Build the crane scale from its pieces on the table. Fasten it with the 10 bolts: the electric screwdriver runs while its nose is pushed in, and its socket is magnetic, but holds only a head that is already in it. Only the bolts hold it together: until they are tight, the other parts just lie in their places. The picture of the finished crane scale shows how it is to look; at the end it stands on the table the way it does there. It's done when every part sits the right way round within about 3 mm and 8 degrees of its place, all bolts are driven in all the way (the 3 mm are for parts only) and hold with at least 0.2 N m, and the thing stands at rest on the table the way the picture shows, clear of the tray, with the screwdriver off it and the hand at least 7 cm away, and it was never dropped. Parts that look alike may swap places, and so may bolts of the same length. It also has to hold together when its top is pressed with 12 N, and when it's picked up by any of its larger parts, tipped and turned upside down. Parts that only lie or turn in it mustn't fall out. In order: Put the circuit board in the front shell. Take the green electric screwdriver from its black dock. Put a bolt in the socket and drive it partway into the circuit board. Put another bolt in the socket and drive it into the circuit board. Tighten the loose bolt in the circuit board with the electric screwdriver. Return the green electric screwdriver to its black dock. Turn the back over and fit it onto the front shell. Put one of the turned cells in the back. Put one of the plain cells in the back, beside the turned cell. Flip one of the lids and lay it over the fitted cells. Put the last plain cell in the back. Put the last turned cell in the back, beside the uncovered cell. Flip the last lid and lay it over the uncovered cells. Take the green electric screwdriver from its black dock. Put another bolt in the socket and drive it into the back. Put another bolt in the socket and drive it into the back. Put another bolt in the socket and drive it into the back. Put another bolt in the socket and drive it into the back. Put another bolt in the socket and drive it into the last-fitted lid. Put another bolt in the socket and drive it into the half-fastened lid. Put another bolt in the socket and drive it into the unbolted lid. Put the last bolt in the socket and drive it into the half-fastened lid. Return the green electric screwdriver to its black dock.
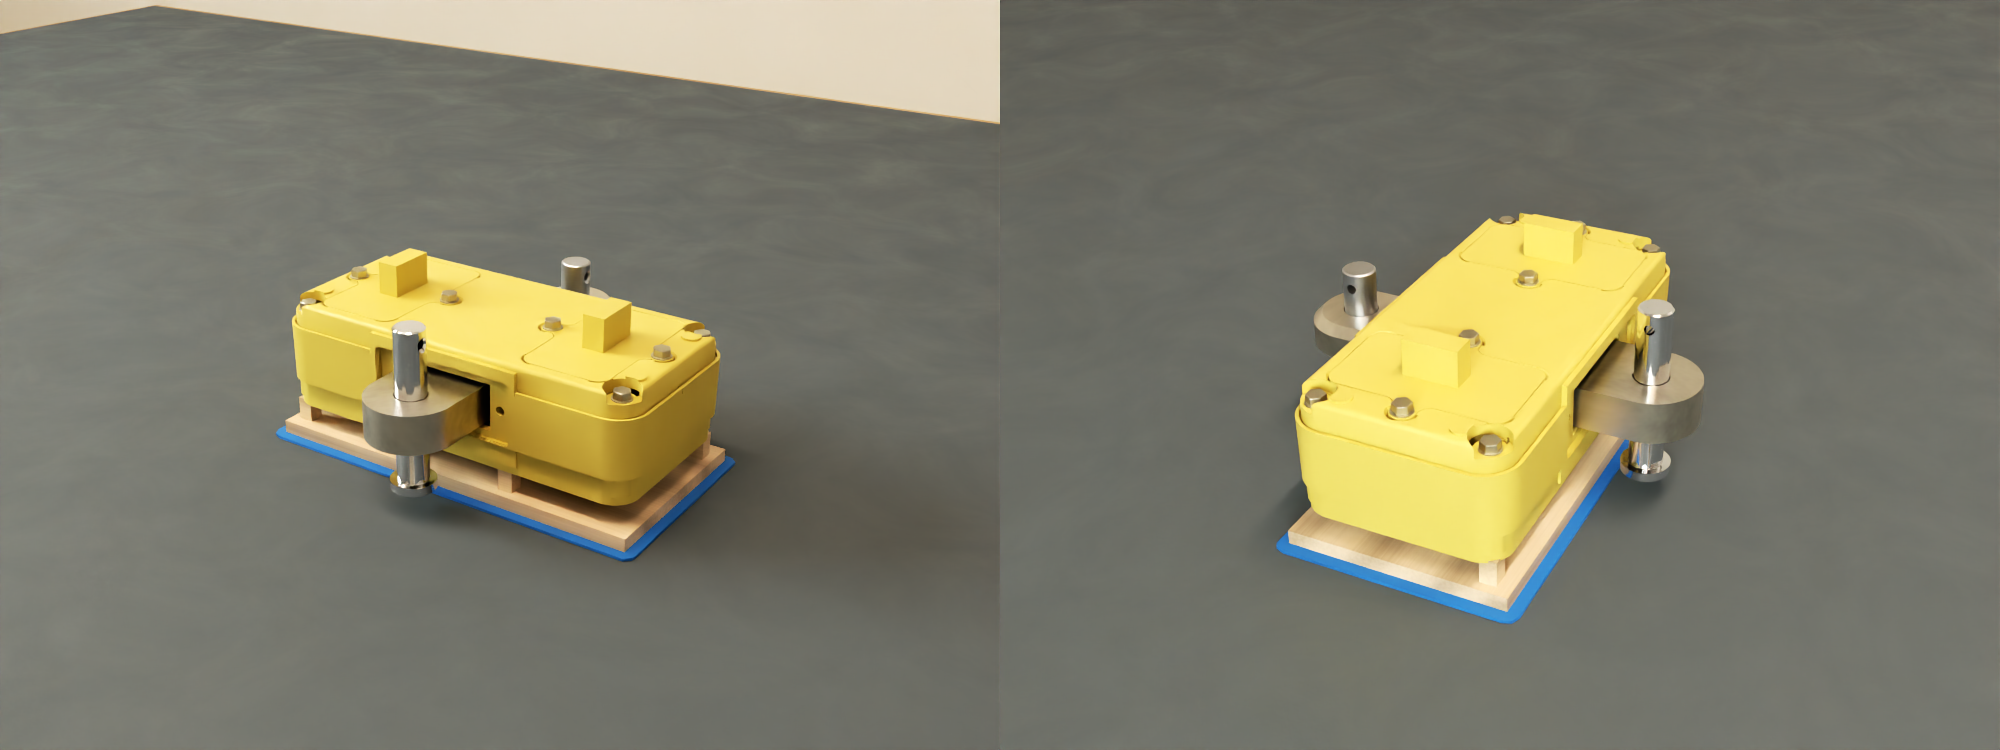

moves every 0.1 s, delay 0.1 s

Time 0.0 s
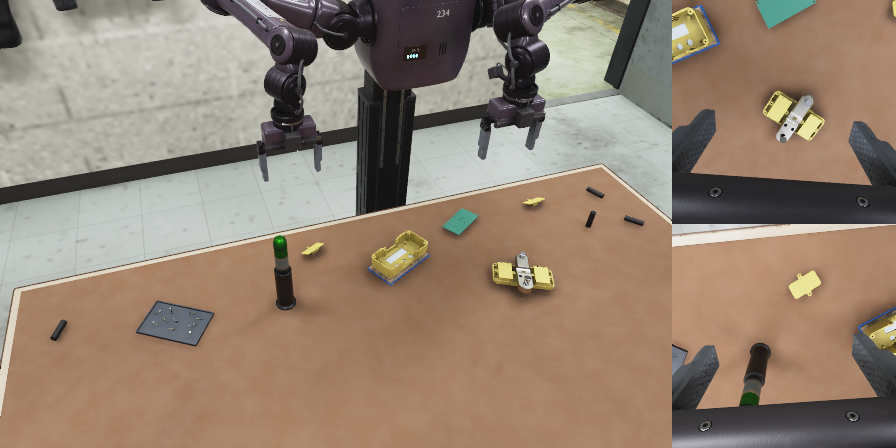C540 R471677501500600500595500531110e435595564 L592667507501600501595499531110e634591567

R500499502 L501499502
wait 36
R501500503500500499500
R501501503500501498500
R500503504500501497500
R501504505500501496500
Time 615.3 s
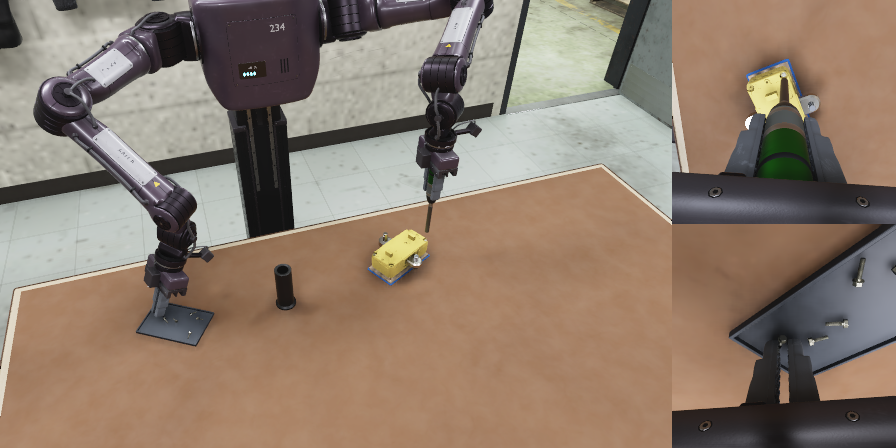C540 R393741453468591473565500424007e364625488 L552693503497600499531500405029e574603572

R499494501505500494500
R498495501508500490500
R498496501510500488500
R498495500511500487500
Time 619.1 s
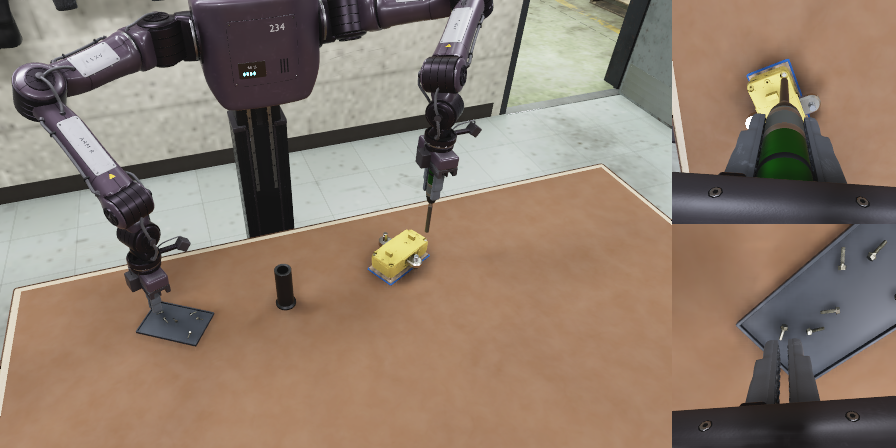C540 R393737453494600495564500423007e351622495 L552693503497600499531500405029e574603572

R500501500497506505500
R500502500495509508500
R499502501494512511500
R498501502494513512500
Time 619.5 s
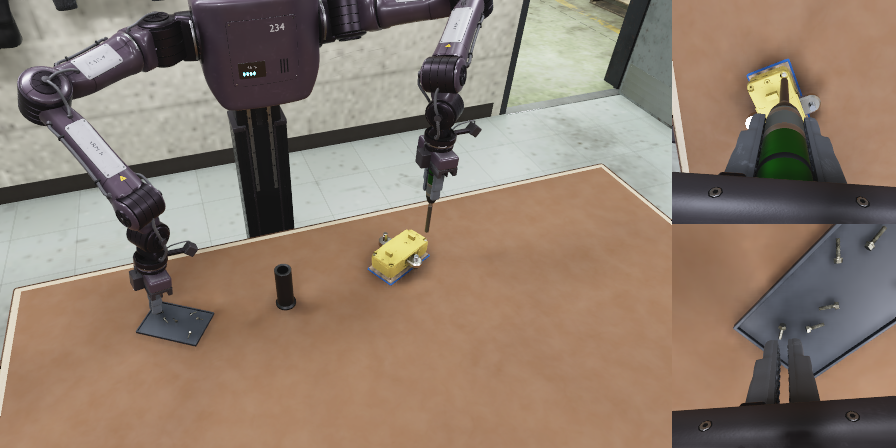C540 R393738453484598491555501417007e354623493 L552693503497600499531500405029e574603572

R498501502494512511500
R498502502494511511500
R498504502494510510500
R498504502496507507500
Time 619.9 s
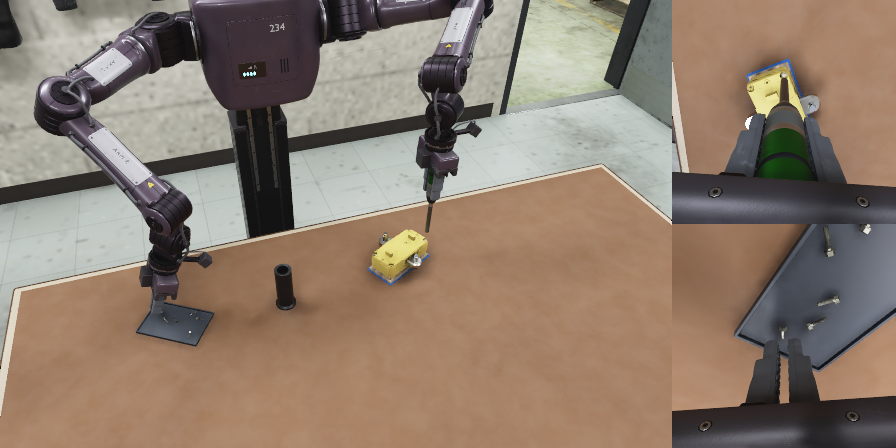C540 R392739454466593487539501408007e364625488 L552693503497600499531500405029e574603572

R498505502498504504500
R500505502
R502503502
R503500502
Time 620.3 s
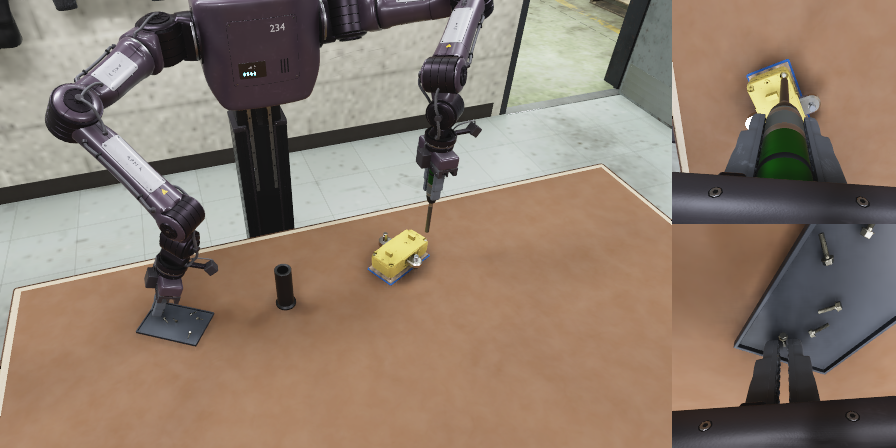C540 R392741454460591486534501406007e369628486 L552693503497600499531500405029e574603572

R502496502500500498500
R500494501501500496500
R499493501503500493500
R499494501505500488500
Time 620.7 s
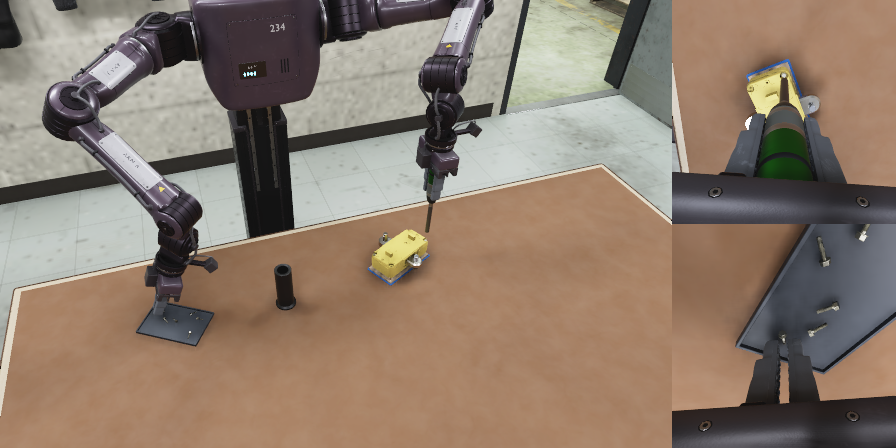C540 R393739454464592487534500406007e367627486 L552693503497600499531500405029e574603572

R499495501505500484500
R499495501505500483500
R500495501505500485500
R500496500503500489500
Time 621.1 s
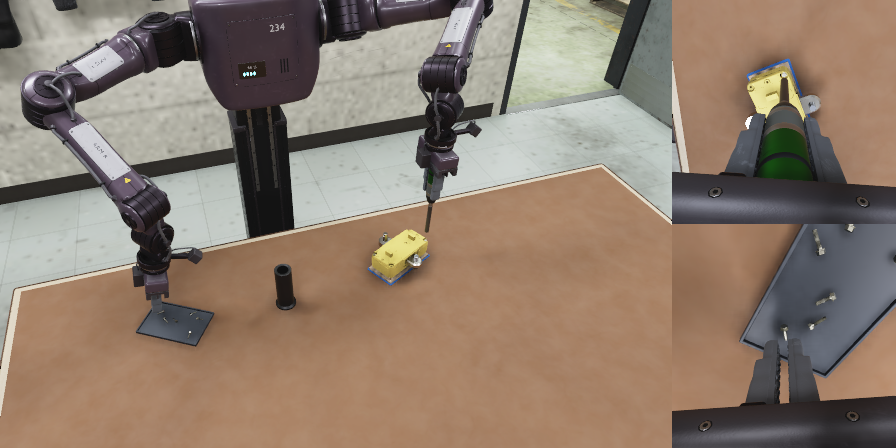C540 R393737455486599495534500406007e355625492 L552693503497600499531500405029e574603572

R500497500502500494500
hold
hold
R500500501
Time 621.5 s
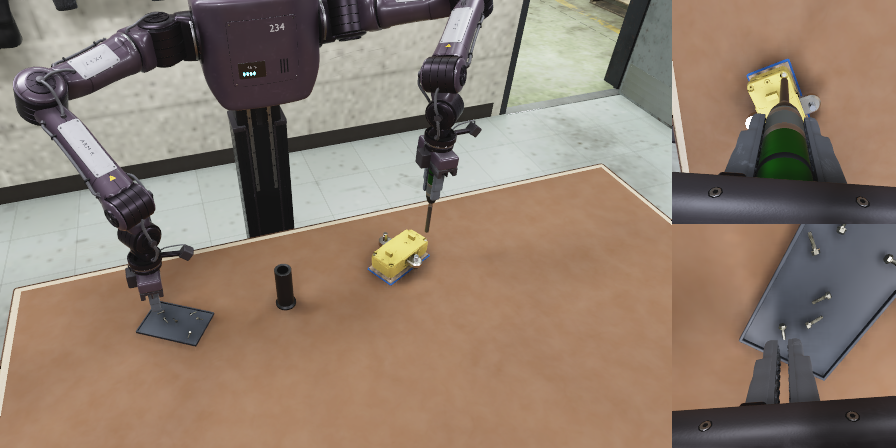C540 R393736454493600498534500406007e351624495 L552693503497600499531500405029e574603572

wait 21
R499500501
R499503501500498500500
R498507500500496500500
R498510499500496500500
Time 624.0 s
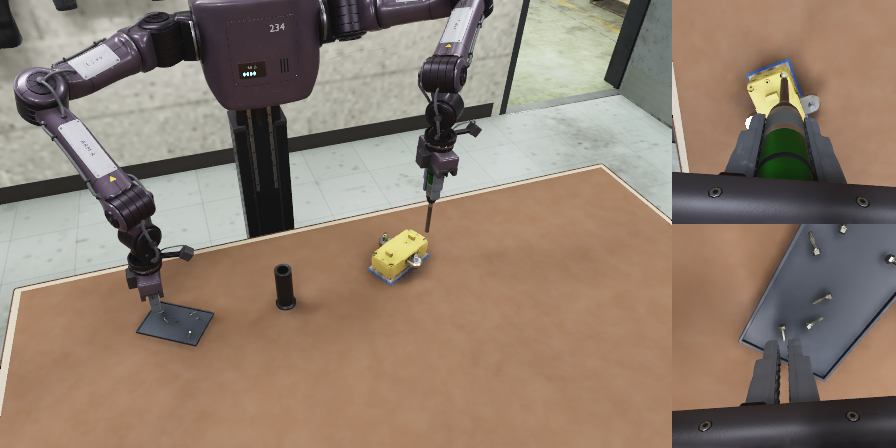C540 R393737454493600498535500406007e351624495 L552693503497600499531500405029e574603572

R498510500500497500500
R499508501
R500505501
R500502500
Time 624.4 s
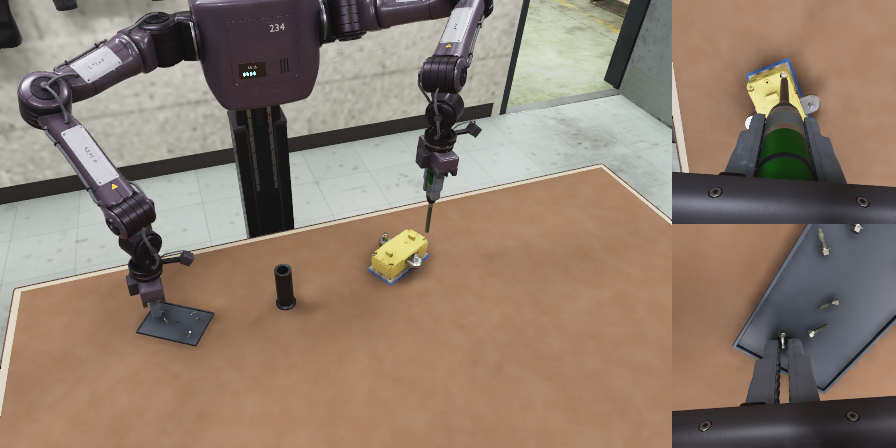C540 R392742454493600498540500408007e353626494 L552693503497600499531500405029e574603572

hold
hold
R500501500500500499494
hold
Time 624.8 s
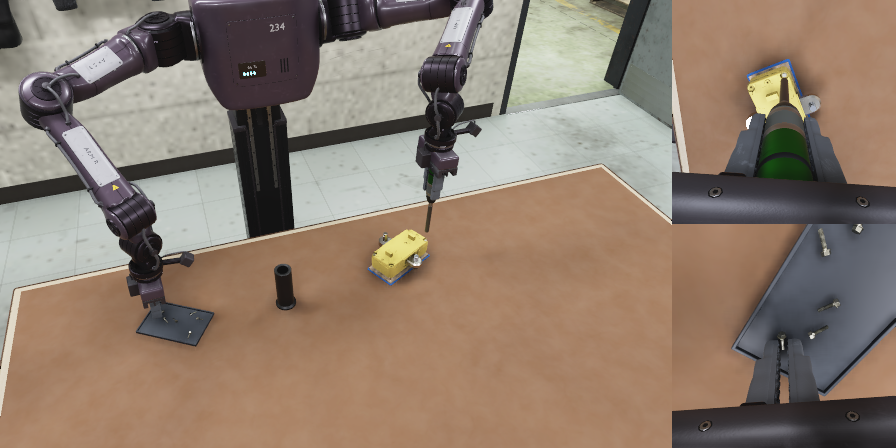C540 R392742454493600498540500408006e353626494 L552693503497600499531500405029e574603572

R499501501
hold
hold
hold
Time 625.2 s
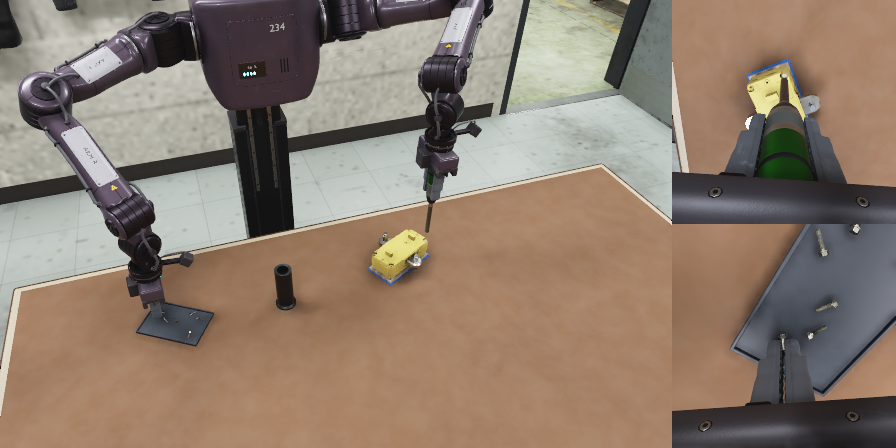C540 R393742453494600497540500408002e352626494 L552693503497600499531500405029e574603572

hold
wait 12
R499496501 L497498501499500502500
R499489501 L495498500498500506500
R504481502 L492499500497500510500
